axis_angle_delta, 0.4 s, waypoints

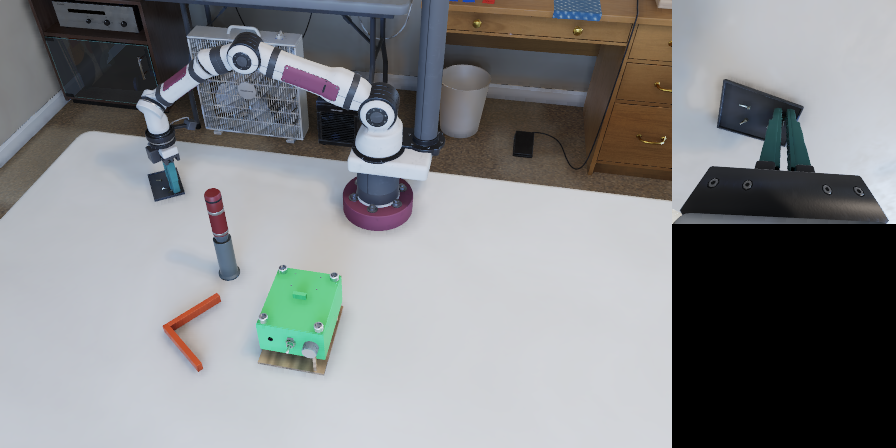R 40 -522 775, 0 0 -100, 64 77 0, 6. Camera 1150 214 1787, -71 -20 -68, -24 97 -3

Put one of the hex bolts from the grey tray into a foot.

position: 0.6 0.2 1.3; rotation: -0.33 0.67 0.66 1.5; gripper: 0.3
